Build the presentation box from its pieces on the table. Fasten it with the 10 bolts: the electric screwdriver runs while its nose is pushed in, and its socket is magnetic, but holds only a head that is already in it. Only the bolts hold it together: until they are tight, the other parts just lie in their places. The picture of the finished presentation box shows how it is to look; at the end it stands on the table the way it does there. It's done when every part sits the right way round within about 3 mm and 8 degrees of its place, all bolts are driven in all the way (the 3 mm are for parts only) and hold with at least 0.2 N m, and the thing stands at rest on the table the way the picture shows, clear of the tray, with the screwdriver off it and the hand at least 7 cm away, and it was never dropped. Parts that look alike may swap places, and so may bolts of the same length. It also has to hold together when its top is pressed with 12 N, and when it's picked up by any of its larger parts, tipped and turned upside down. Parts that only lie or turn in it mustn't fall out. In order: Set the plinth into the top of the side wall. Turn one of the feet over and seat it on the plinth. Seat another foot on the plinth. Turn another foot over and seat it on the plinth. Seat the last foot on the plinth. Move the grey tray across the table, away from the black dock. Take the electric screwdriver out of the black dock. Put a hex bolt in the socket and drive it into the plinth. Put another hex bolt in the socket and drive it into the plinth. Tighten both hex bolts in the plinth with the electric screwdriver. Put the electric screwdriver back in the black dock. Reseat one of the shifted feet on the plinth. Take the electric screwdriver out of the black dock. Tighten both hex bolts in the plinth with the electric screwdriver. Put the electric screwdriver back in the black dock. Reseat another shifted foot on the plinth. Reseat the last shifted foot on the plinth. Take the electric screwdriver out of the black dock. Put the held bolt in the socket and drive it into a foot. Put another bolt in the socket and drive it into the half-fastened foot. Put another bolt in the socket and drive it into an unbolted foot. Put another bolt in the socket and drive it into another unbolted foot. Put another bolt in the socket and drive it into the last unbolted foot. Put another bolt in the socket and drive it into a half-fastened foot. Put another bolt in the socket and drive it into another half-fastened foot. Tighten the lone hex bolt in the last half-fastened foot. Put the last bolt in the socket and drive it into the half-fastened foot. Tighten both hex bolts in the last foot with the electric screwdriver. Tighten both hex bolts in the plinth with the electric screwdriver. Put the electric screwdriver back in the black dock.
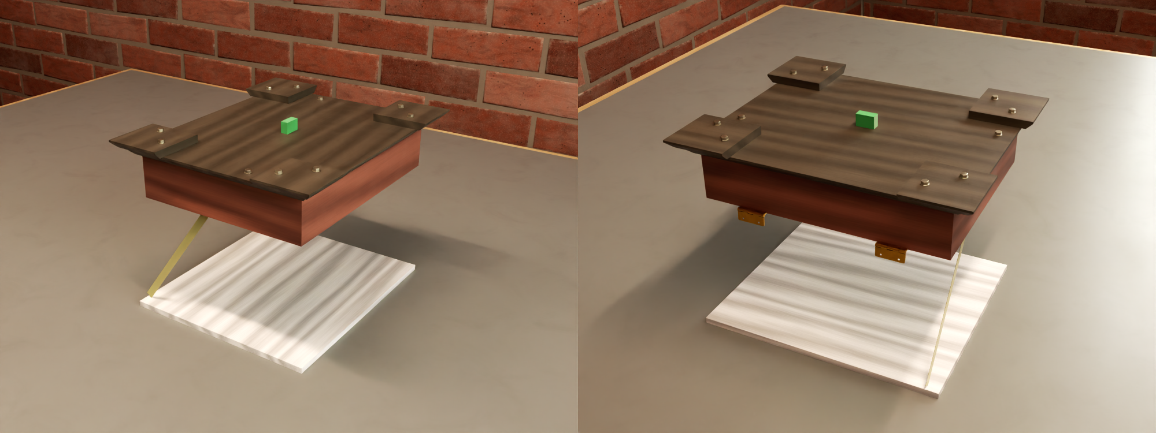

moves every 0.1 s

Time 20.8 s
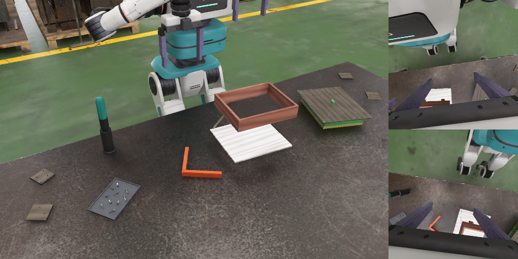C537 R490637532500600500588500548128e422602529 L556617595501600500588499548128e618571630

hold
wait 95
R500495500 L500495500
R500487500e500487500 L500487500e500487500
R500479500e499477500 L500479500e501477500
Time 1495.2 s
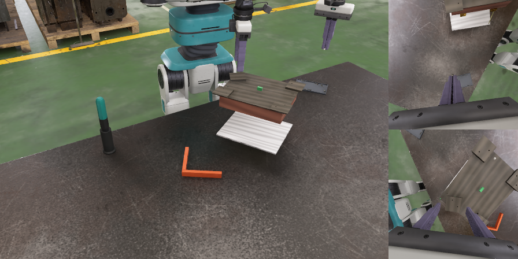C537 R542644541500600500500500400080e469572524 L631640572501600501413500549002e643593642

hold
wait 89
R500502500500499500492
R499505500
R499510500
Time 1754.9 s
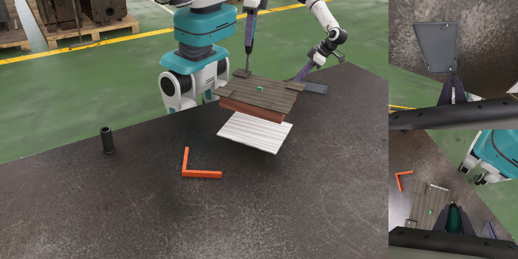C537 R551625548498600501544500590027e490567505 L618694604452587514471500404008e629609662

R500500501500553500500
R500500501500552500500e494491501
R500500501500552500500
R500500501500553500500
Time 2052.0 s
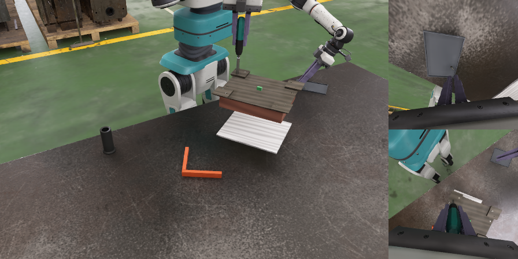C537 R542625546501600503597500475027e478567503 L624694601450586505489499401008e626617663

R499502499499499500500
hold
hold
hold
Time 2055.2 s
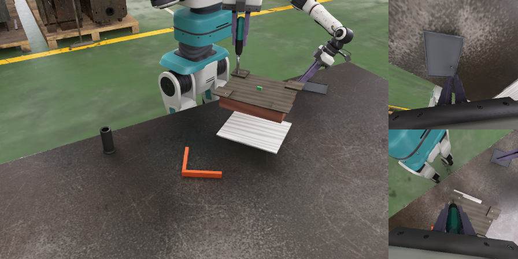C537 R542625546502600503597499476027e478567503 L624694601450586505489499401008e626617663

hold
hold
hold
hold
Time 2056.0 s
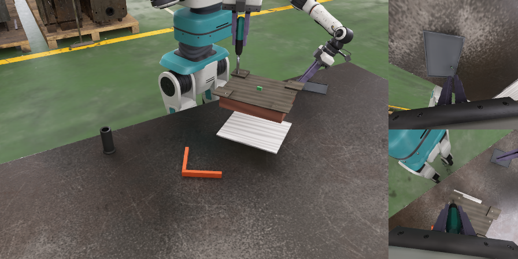C537 R542625546502600503597499476027e478567503 L624694601450586505489499401008e626617663

hold
hold
hold
hold
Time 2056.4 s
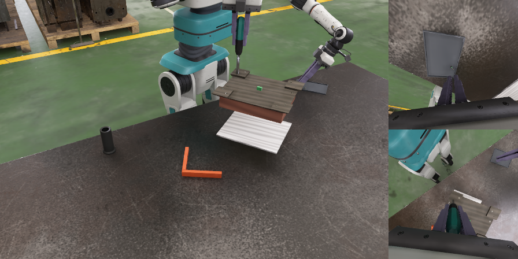C537 R542625546502600503597499476027e478567503 L624694601450586505489499401008e626617663

hold
hold
hold
hold
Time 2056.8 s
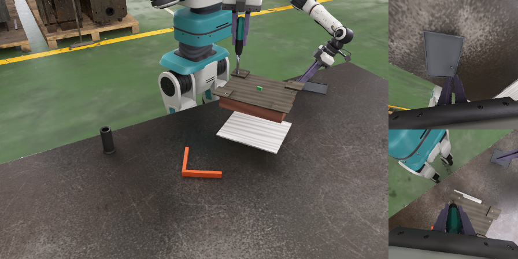C537 R542625546502600503597499476027e478567503 L624694601450586505489499401008e626617663

hold
hold
hold
hold
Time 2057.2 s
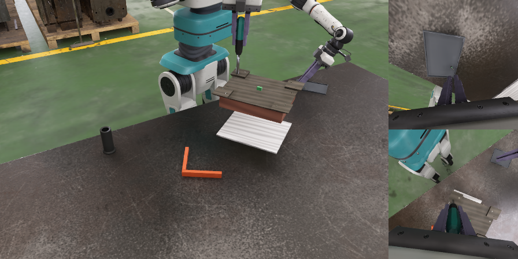C537 R542625546502600503597499476027e478567503 L624694601450586505489499401008e626617663

hold
hold
hold
hold
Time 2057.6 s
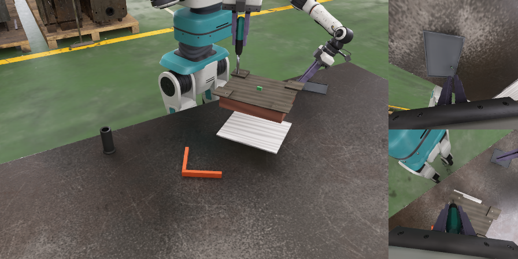C537 R542625546502600503597499476027e478567503 L624694601450586505489499401008e626617663

hold
hold
hold
hold
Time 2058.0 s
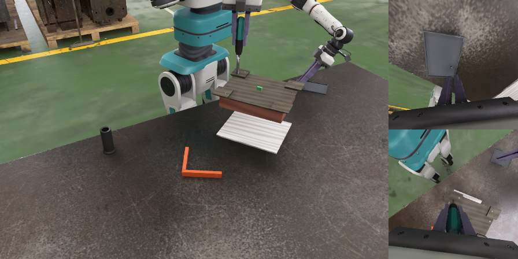C537 R542625546502600503597499476027e478567503 L624694601450586505489499401008e626617663

hold
hold
hold
hold
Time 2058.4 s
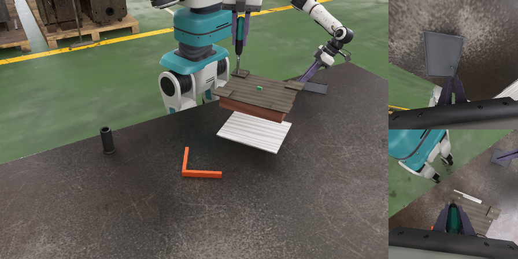C537 R542625546502600503597499476027e478567503 L624694601450586505489499401008e626617663

hold
hold
hold
hold
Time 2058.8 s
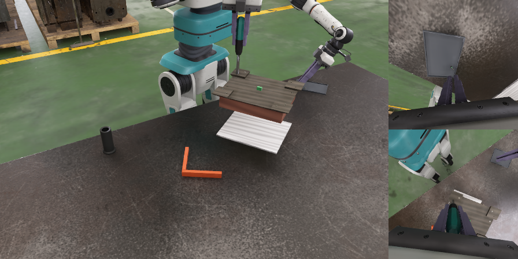C537 R542625546502600503597499476027e478567503 L624694601450586505489499401008e626617663

R500500499
R500498499
R500496499
R500494500
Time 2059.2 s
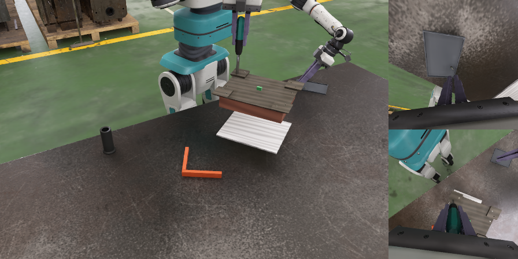C537 R542625546501600503597500476027e478567503 L624694601450586505489499401008e626617663

R500490500
R500488500
R504488498500496500500
R511489496500489500500
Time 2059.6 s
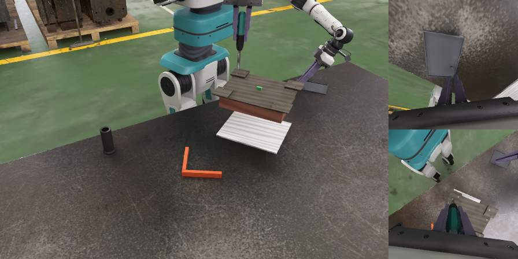C537 R543620545501600502598500480027e479565504 L624694601450586505489499401008e626617663

R521492492500479500500
R532496487499469499500
R540498484499462499500
R544498483499458499500
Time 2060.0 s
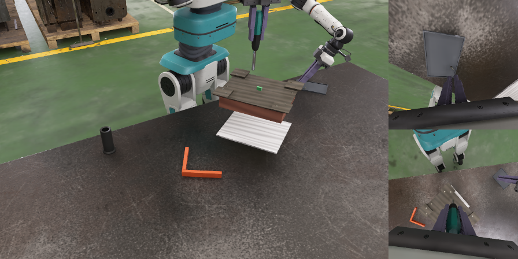C537 R558618540500600502595499530027e490567505 L624694601450587505489499401008e626617663

R546499482498456499500e534502510
R547499481498456499500
R547499480498457499500
R546500481499458498500
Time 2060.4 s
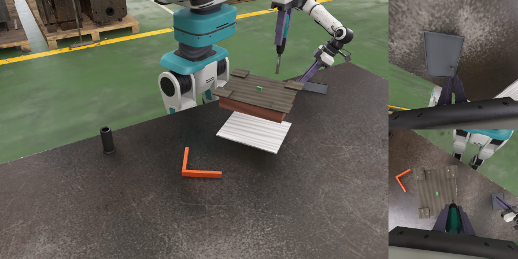C537 R578618531499600501557500582027e506568511 L624694601450587505489499401008e626617663

R540503484499464498500
R531508488498473499500
R519510493498483499500
R509509497499492499500
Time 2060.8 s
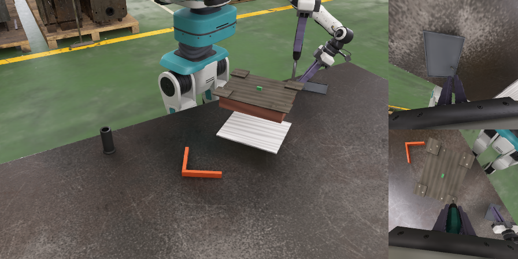C537 R589622527500600500524500597027e517570517 L624694601450586505489499401008e626617663

R503505499
hold
hold
R500499500
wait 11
R500500500
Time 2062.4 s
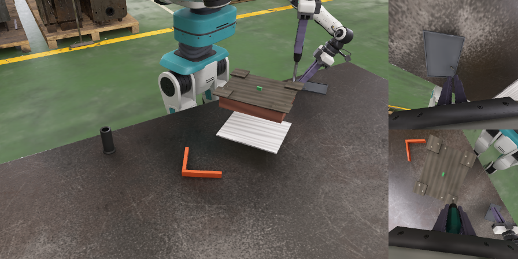C537 R590623527500600500524500597027e517571517 L624694601450586505489499401008e626617663

R500501500
R499502500
R498501501
R497500501
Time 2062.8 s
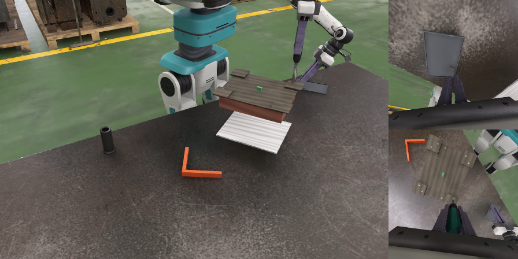C537 R589624527500600500523500597027e516572516 L624694601450586505489499401008e626617663

R496499501
R497499501
R498499502
hold
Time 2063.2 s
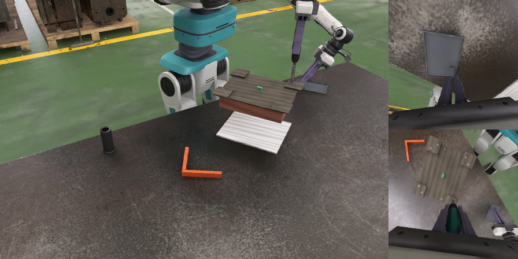C537 R588624528500600500524500597027e515572516 L624694601450586505489499401008e626617663

hold
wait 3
R500500500
R500502500
R500503500500505500500
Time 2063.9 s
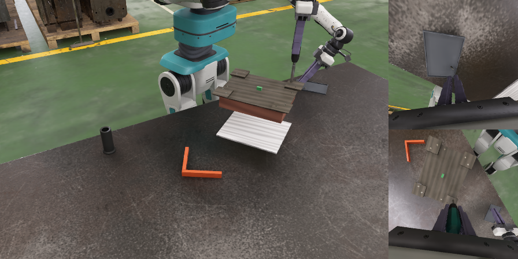C537 R588624528500600500523500597027e515572516 L624694601450586505489499401008e626617663

R500503501500515500500
R501504502500523500500
R501503502500525500500
R500503502500525500500
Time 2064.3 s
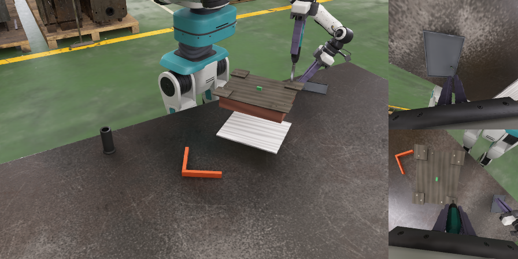C537 R588624528500600499551501586027e516572516 L624694601450586505489499401008e626617663

R500503501501525500500
R500503500501526500500
R501503500501526500500
R502503501500525500500
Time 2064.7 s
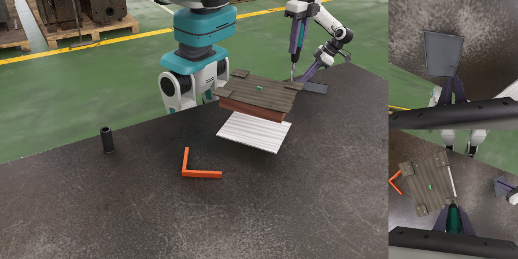C537 R589624528500600500580500561027e516571516 L624694601450586505489499401008e626617663

R502503501500525500500e500497501
R502502501500525500500
R502502501500525499500
R502503501500523499500
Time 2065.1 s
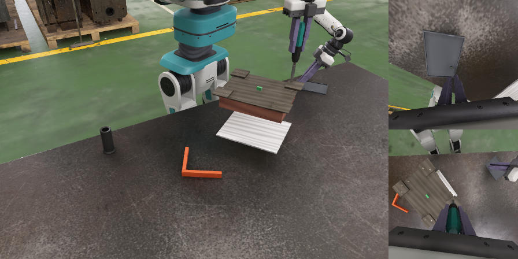C537 R590624529500600499596500527027e516570517 L624694601450586505489499401008e626617663

R501504500501518500500
R501504500501512500500
hold
hold
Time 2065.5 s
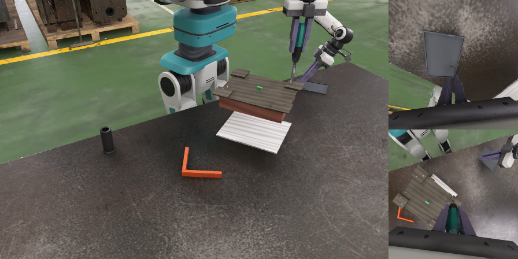C537 R590624529500600500600500508027e517570517 L624694601450586505489499401008e626617663

hold
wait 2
R500502500
R500501500
R500500501
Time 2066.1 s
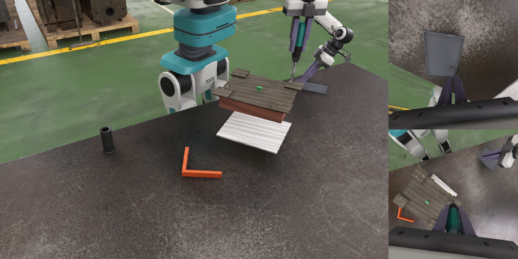C537 R590624529500600500600500509027e517570517 L624694601450586505489499401008e626617663

R501499501
hold
hold
hold
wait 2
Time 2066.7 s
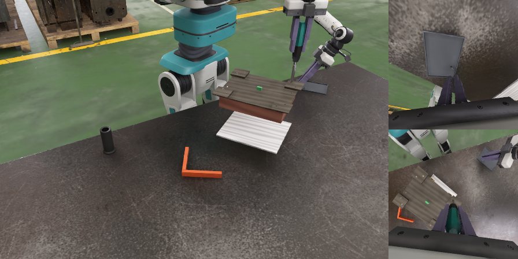C537 R590624529500600500600500509027e517570517 L624694601450586505489499401008e626617663

hold
hold
R499500499
R499502499
R498503499500496500500
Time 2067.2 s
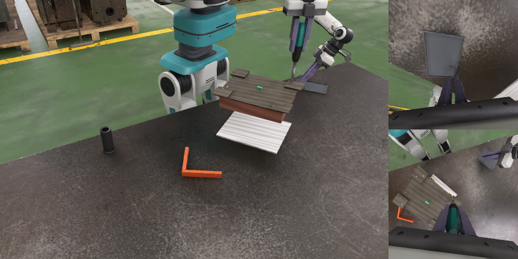C537 R590624529500600500600500509027e517570517 L624694601450586505489499401008e626617663

R498503499499486500500
R497504499499477501500
R497504499500475501500
R497503498500475501500
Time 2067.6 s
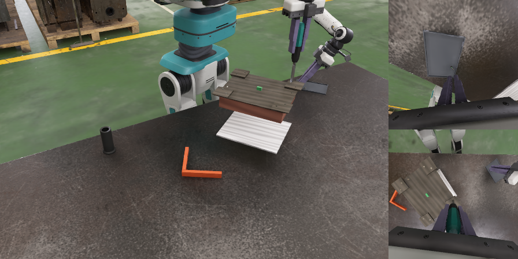C537 R589624529501600500591499541027e516570516 L624694601450586505489499401008e626617663

R497503498500475501500
R498503498500475501500
R498503498499474501500
R499503498499474501500
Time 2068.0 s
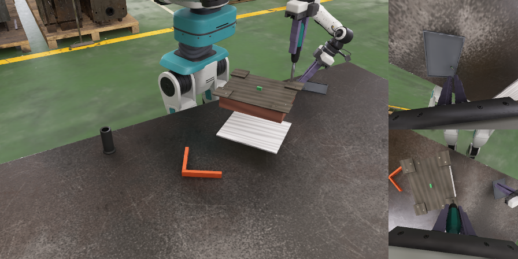C537 R588624528501600500569500572027e515571516 L624694601450586505489499401008e626617663

R499504498500475501500
R500504498500475500500
R500504498499475500500
R500503499499477500500
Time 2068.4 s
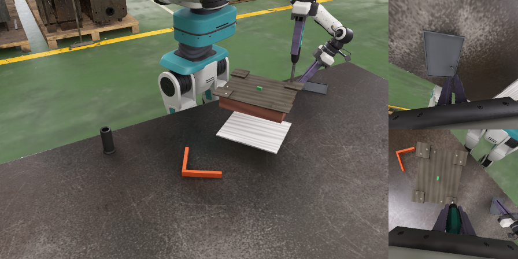C537 R588625528500600499538500592027e515572515 L624694601450586505489499401008e626617663

R499504500500481500500
R499505501501487500500
R501504502501494500500
hold
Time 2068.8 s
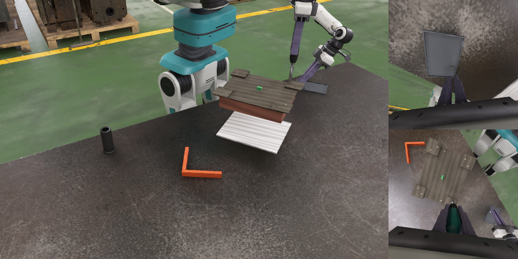C537 R588625528499600500523500597027e515572516 L624694601450587505489499401008e626617663

hold
hold
R500504501501499500500
R502503501
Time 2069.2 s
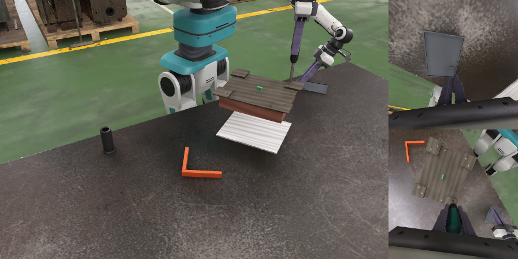C537 R588625528499600500523500597027e515572516 L624694601450587505489499401008e626617663

R502501499
R500500499
R500497500
R499497500
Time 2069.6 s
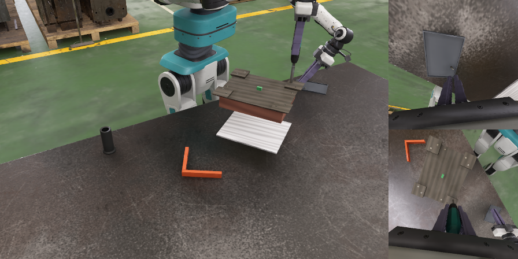C537 R588625528500600500523500597027e515572515 L624694601450586505489499401008e626617663

hold
hold
R499498500
hold
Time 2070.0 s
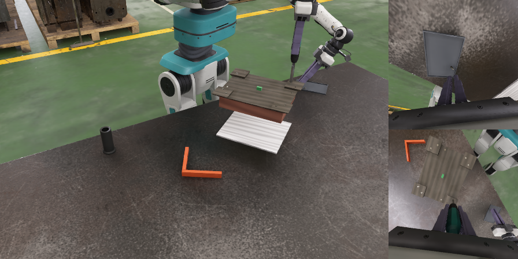C537 R588624528500600500523500597027e515572515 L624694601450586505489499401008e626617663

hold
hold
R500500500
R500502500
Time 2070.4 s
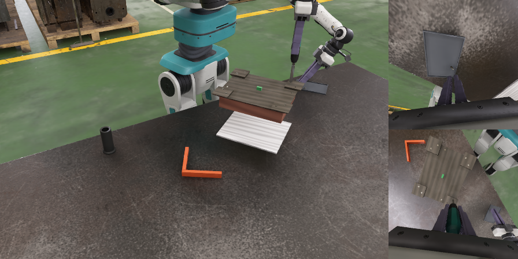C537 R588624528500600500523500597027e515572515 L624694601450586505489499401008e626617663

R501503500500503500500
R501502501500513500500
R501502501499522500500
R500502502499524500500
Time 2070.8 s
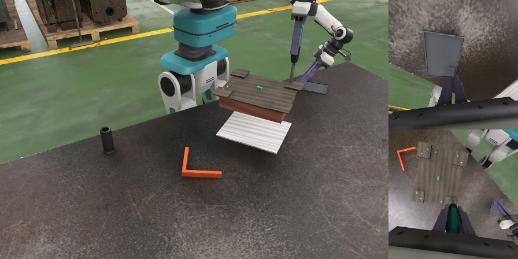C537 R588625528500600499544501590027e515572515 L624694601450586505489499401008e626617663

R500502501500525500500
R500502501500525500500
R500502501500525500500
R500501501500525500500
